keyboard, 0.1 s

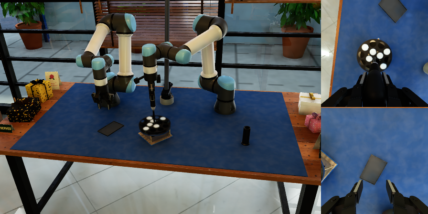R -381 916 1669, 0 100 -1, -98 0 19, 52. L -83 825 1608, 1 100 2, -7 -2 100, 34. Camera 1867, -2 49 87, 100 4 0

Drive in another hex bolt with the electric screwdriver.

L> x10
